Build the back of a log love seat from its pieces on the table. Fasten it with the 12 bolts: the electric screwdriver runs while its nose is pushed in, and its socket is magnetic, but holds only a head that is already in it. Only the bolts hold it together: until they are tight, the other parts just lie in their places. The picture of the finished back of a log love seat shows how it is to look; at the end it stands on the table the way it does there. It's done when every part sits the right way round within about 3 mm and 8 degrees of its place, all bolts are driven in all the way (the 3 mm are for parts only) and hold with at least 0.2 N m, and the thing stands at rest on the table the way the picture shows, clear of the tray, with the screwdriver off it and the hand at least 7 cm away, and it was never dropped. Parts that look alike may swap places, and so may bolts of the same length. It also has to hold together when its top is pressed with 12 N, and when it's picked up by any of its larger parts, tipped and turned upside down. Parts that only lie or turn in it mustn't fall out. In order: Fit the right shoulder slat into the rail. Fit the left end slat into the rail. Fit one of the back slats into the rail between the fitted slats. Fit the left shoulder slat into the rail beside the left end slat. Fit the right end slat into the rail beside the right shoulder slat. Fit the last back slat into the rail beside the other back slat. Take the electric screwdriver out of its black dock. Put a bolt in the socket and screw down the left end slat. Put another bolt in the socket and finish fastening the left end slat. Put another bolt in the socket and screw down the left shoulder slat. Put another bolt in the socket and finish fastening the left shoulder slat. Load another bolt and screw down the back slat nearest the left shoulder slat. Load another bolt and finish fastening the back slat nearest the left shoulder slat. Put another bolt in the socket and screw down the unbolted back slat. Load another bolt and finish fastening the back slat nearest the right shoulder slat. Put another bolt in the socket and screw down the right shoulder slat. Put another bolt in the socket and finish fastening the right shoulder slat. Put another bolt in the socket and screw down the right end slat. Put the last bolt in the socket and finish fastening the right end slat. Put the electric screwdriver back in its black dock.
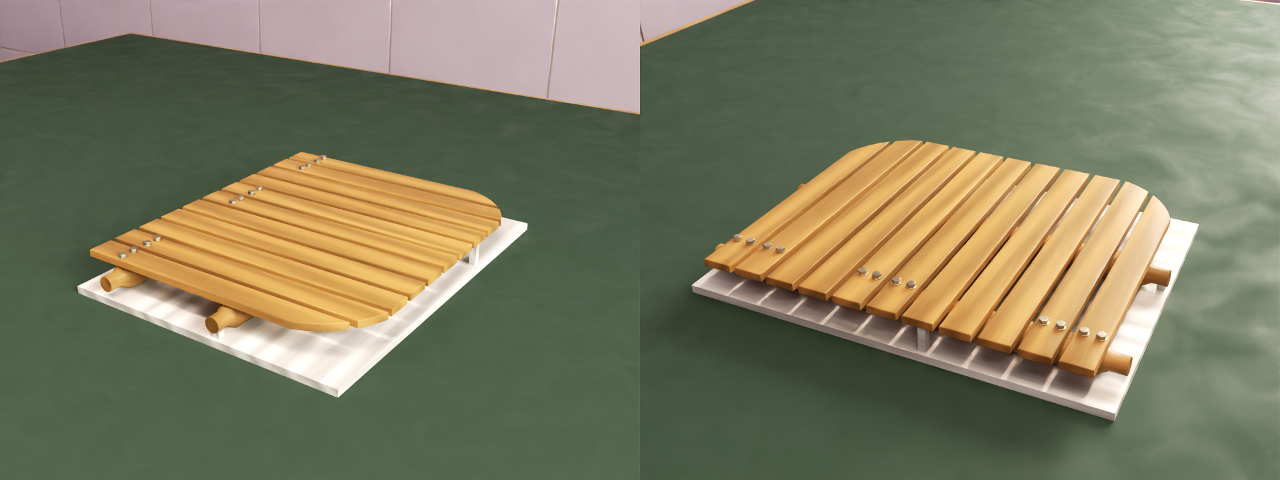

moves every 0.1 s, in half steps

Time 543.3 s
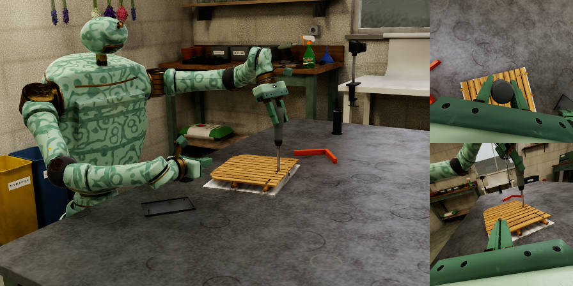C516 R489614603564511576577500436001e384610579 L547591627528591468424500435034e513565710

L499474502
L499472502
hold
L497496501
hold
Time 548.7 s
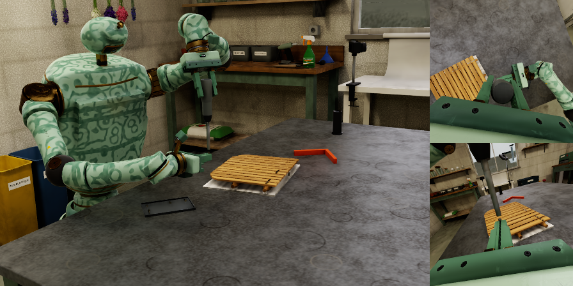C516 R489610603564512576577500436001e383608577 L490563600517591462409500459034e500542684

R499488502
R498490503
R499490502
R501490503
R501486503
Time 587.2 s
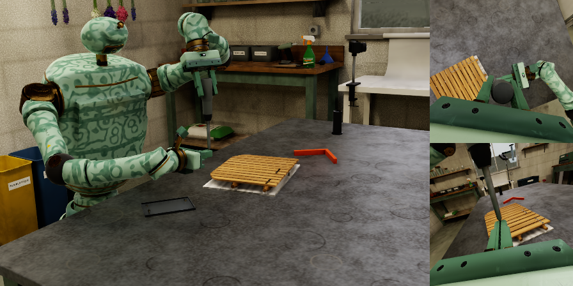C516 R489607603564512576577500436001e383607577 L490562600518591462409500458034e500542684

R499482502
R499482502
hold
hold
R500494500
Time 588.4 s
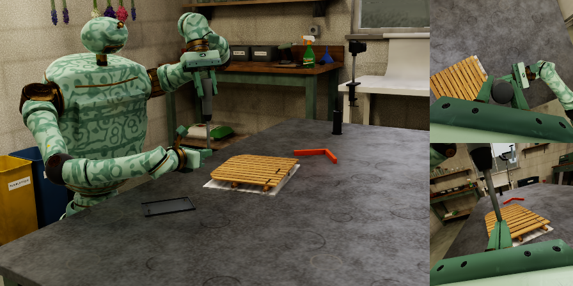C516 R489607603564512576577500436000e383607576 L490563600518591462409500458034e500542684

hold
hold
hold
hold
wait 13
R499498502500500500514
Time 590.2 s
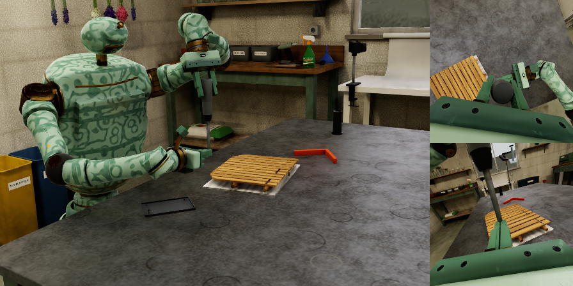C516 R489607603564511576577500436000e383607577 L490563600518591462409500458034e500542684

hold
hold
hold
R497500498
R494500494
R487502486495498497503
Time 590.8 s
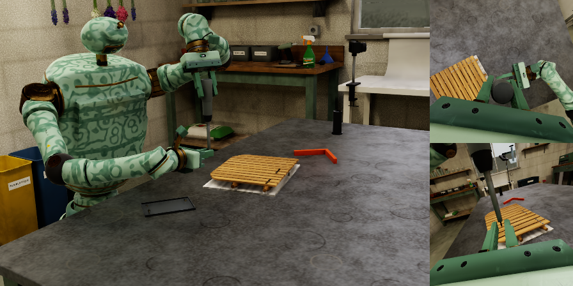C516 R489607603564511576577500436014e383607576 L490563600518591462409500458034e500542684

R477506476484498491500
R472510473470496481496
R475514479452490471500 L500498504
R483516490438484463495 L508498509
R487518495430480458500 L522502517500498500500
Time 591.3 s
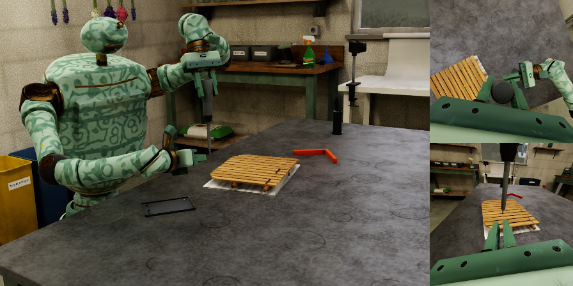C516 R483610597562524575577466447009e380606574 L491563601518591462409500458034e500542685

R489518496425474458500 L541506530500496500500
R489518496423468457500 L559510545500494500500e528524544
R489518499425464458500 L573514558500492500500
R489518499427460459500 L581516564500490500500
R488520498428456461500 L583516565500490500500
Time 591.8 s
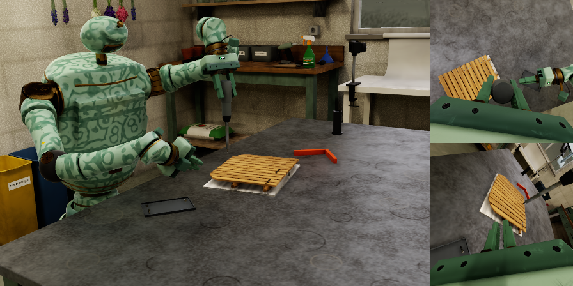C516 R481615596556549567560421508009e381603574 L507567612520591463412500453034e507548697

R488520498429452462500 L583512565500490500500
R488520498432448466500 L583510565500490500500
R487518495433444469500 L583512565500490500500
R487518495434440470500 L584514563500490500500
R487518495438436472500 L584514563500490500500
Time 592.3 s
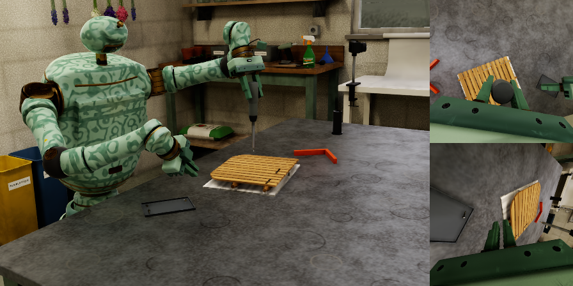C516 R478620595545571554515435574009e384601574 L529571629523591464416500446034e512554713

R488518493440434475500e520496505 L584516563500490500500
R488516493443432479500 L583518565501490498500
R487518495444428482500 L581524564501490498500
R485516494447424484500 L576532561500492500500
R485516494451422489500 L563540552500494500500
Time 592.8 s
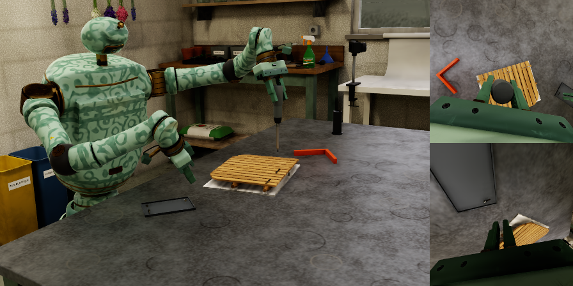C516 R475625593531588537451481585009e389599575 L550578645526591467421500439034e514560724

R485516494452420491500 L547540538500494500500
R485516494455418495500 L530532524
R485516494458416497500 L513514514500498500500
R485516494462416502500 L502502505
R484514491465416505500e523498516
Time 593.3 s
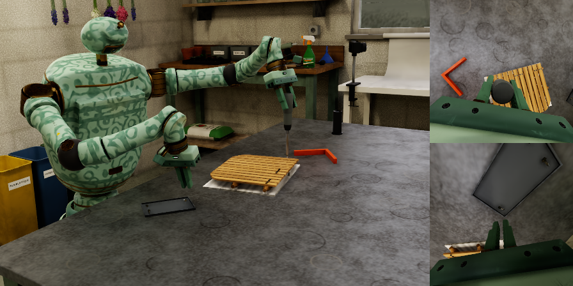C516 R471630592514597517405509530009e394596577 L558585650526591467423500437034e514564727

R486512492470418508500
R488510493474426509500
R491508495481442510500
R492506498487462506500
R496504500493478505500
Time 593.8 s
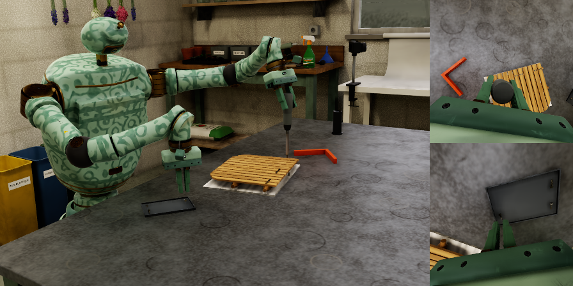C516 R469633590501600502404502471009e398596581 L558585650526591467423500437034e514564727

hold
R497498501
hold
hold
hold
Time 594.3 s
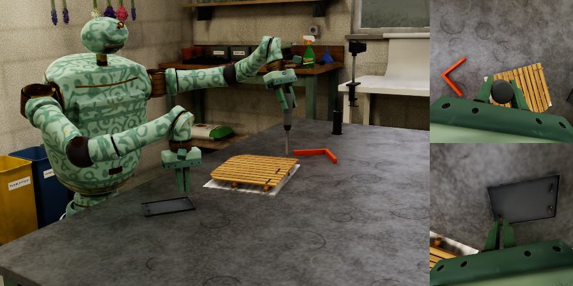C516 R468633590500600500406500467009e399596581 L558585650526591467423500437034e514564727

hold
hold
hold
hold
hold
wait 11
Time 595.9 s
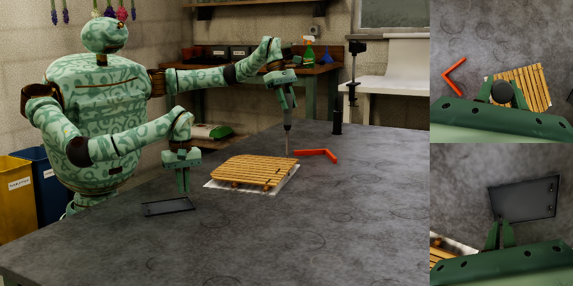C516 R468633590500600500405500467009e399596581 L558585650526591467423500437034e514564727

hold
hold
hold
hold
hold
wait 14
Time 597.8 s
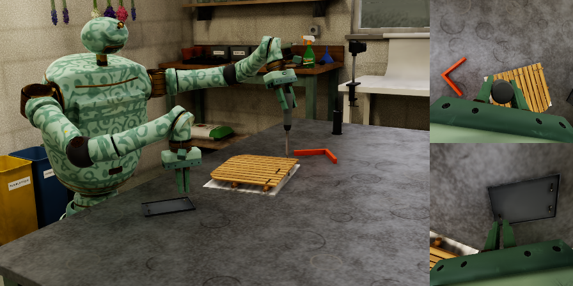C516 R468633590500600500405500467009e399596581 L558585650526591467423500437034e514564727

hold
hold
hold
hold
hold
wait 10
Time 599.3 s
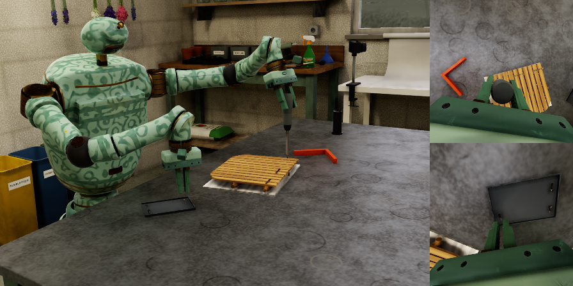C516 R468633590500600500405500467009e399596581 L558585650526591467423500437034e514564727

hold
hold
hold
hold
hold
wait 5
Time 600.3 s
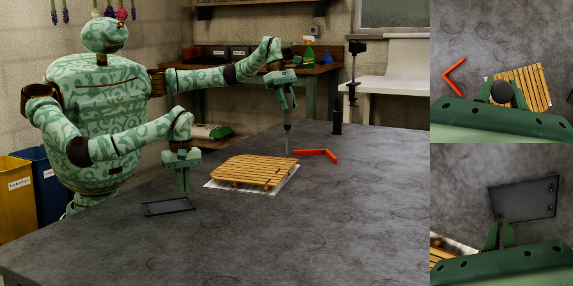C516 R468633590500600500405500467009e399596581 L558585650526591467423500437034e514564727

hold
hold
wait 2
R499502502500498500500 L497498501
R499508502 L497502501
R499516502500496500500 L499508502
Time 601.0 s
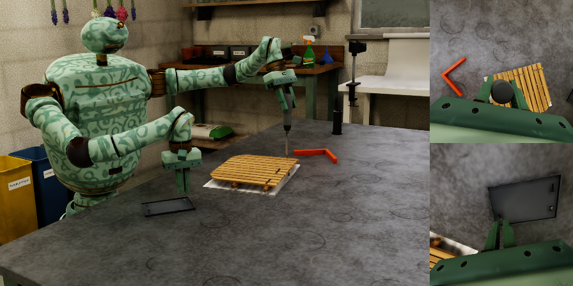C516 R468634590500600500406500467009e399596581 L558585650527591467423500437034e514564727

R498522499500496500500 L498512503
R498524499500496500500 L498510503
R499520502 L498506503
R499512502 L499504502
R497506501 L499504502
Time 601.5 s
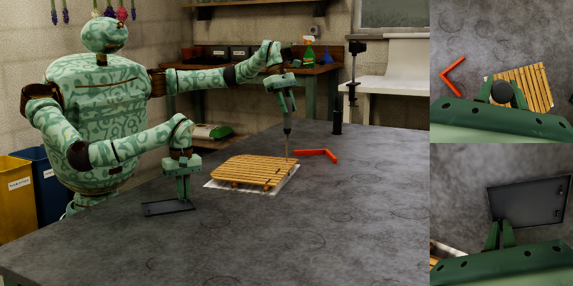C516 R468639590500600500407500464009e398599582 L558588651527591467423500437034e514566729

L497504501
L497504501
L497502501
L499502502
hold
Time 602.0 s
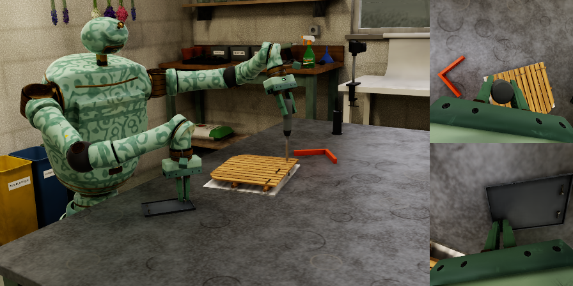C516 R468639590500600500407500464009e398600582 L558590651527591467423500437034e514566729

hold
hold
hold
hold
hold
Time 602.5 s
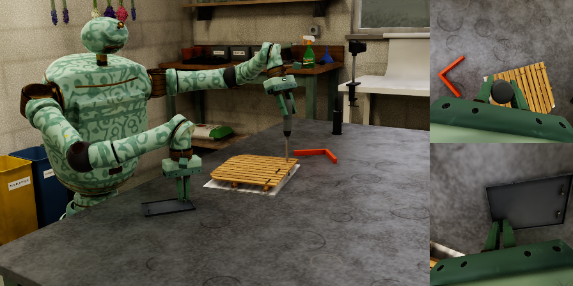C516 R468639590500600500407500464009e398600583 L558590651526591467423500437034e514566729

hold
hold
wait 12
R500500500500500500491 L499500502
L499502502
L499506502
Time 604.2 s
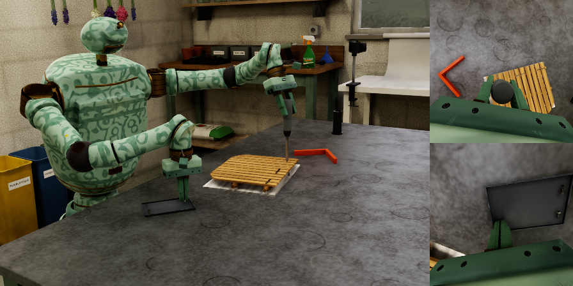C516 R468639590500600500407500464001e398600583 L558590651527591467423500437034e514567729

L500510500501500498500
L500510500
L500512500
L502512501
hold
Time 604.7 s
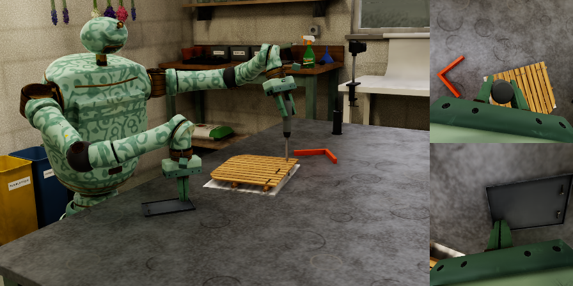C516 R468639590500600500407500464001e398600583 L558591651527590467423500437034e514567730

L502510501
hold
L502512501
hold
L502512501
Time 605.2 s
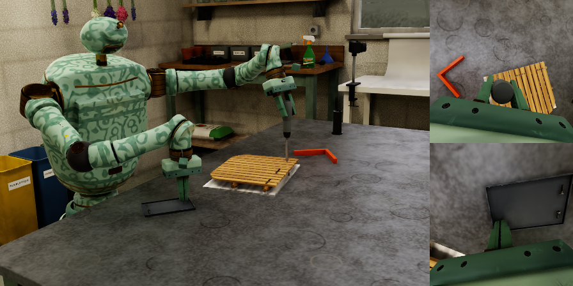C516 R468639590500600500407500464001e398600583 L558591651527590467423500437034e514567730

hold
hold
L503514499
hold
L502514501
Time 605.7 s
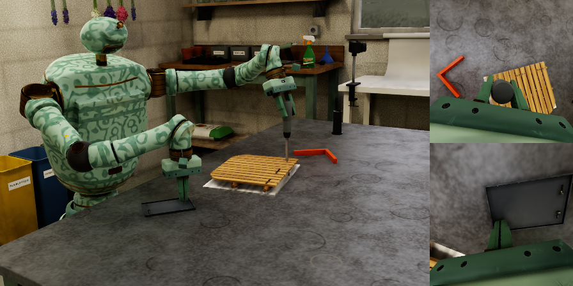C516 R468639590500600500407500464001e398600583 L558591651527590467423500437034e514567730

L502514501
L502516501
hold
hold
L503516499
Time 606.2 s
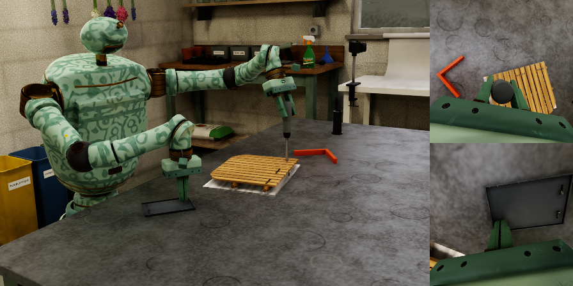C516 R468639590500600500407500464001e398600583 L558592651527590467423500437034e514568730

hold
hold
L503516499
hold
hold
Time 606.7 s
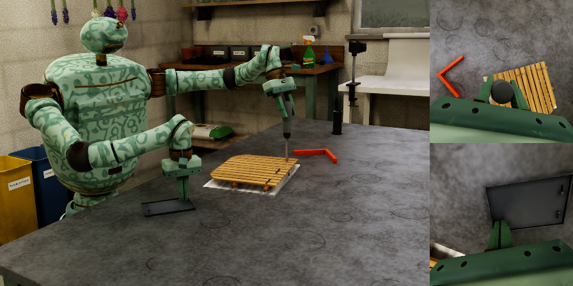C516 R468639590500600500407500464001e398600583 L558592651527590467423500437034e514568730

hold
hold
hold
hold
hold
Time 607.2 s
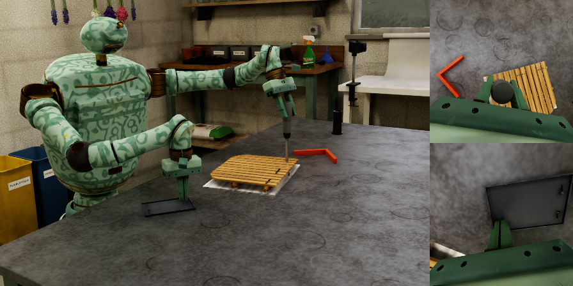C516 R468639590500600500407500464001e398600583 L558592651527590467423500437034e514568730

hold
hold
hold
hold
hold
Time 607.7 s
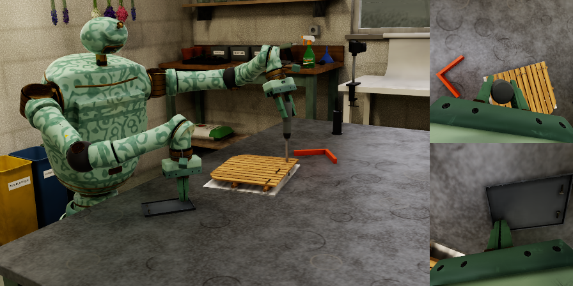C516 R468639590500600500407500464001e398600583 L558592651527590467423500437034e514568730

hold
hold
hold
hold
hold
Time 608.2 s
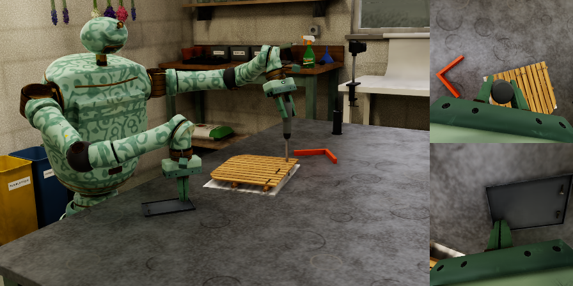C516 R468639590500600500407500464001e398600583 L558592651527591467423500436034e514568730

hold
hold
L502510501500500500500
hold
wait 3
L503508499500498500500
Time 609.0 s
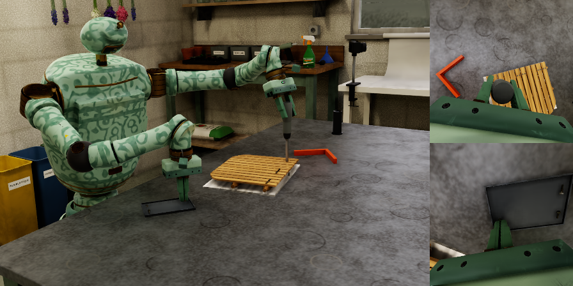C516 R468639590500600500407500464001e398600583 L558592651527590467423500436034e514568730

L502500501500496500500
L502490501500494500500
L502480501
L501478498
L498478499
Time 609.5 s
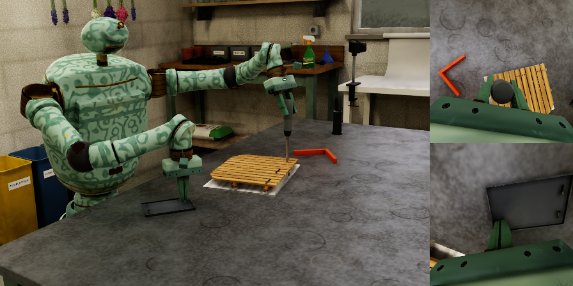C516 R468639590500600500407500464001e398600583 L558589651528591468425500434034e514566729

L497492501
hold
hold
R497498501
R497490501
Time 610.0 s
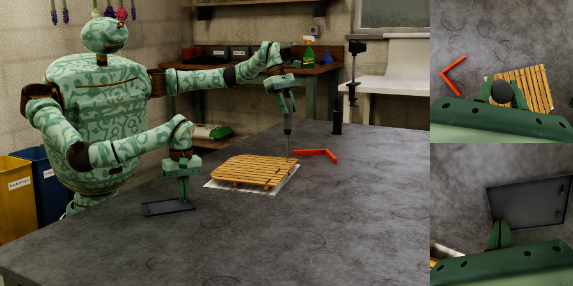C516 R468639590500600500407500464001e398600583 L558589651528591468425500434034e514566729

R497480501
R499464502501502498500
R501450503502506497500
R504452505506522497500
R509464505513540494500e499486493
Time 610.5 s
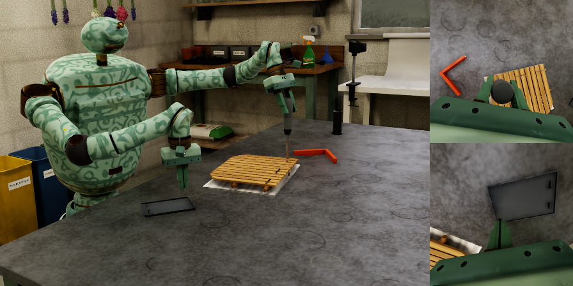C516 R469630590502600502404502471001e398594580 L558589651528591468425500434034e514566729

R511478509519560490500
R512488511527578490500
R514490512532586493500
R516490512537590496500
R518490513540588498500
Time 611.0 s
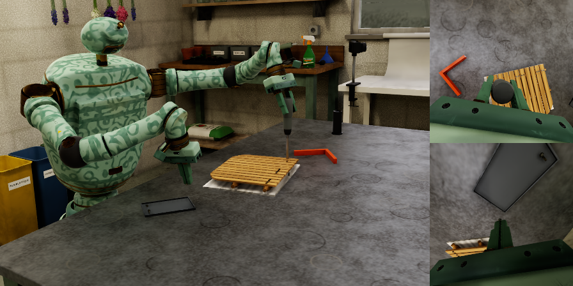C516 R473627593516597520408507539001e395595577 L558589651528591468425500434034e514566729

R518490513543588501500e480518495
R515488513547586506500
R514488512550582510500
R514488512554580514500
R516488512555578517500
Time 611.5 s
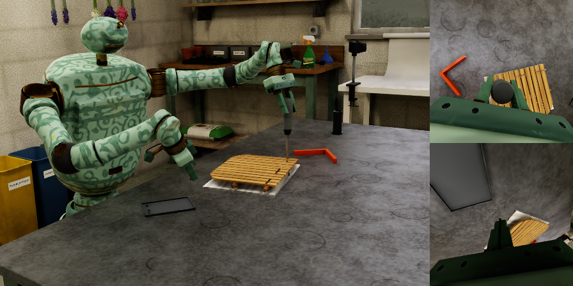C516 R478623596535584542468468589001e389598575 L558589651528591468425500434034e514566729

R515488511557574521500
R514488512562572524500
R514486512563568527500
R515486511567564529500
R515486511569560532500
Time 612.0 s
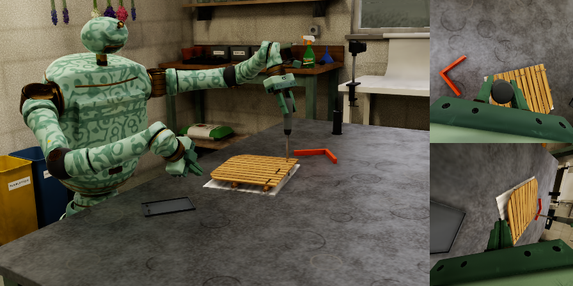C516 R482621599549565559532424557001e385602575 L558589651528591468425500434034e514566729

R515486511572556536500
R515486511572552539500e493522508
R515484511574548540500
R515486511575544542500
R513484510577538543500
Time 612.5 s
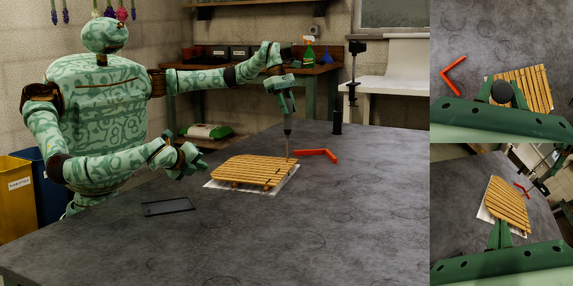C516 R486617601558541571570431482001e384607576 L558589651528591468425500434034e514566729

R510484510578534544500
R511486509580530545500
R512486507574522544500
R510488506565516539500
R507490504548510529500
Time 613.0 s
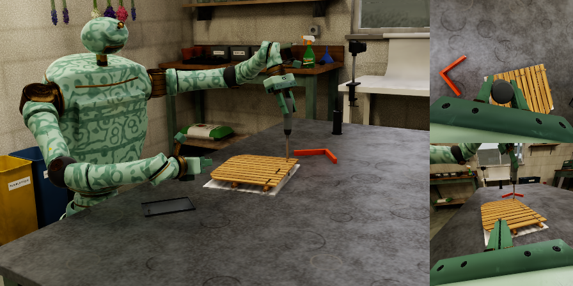C516 R489614603563516576578489438001e384610579 L558589651528591468425500434034e514566729

R502492504533506519500
R501494503516502509500
R499496502505500503500
hold
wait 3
L497492501
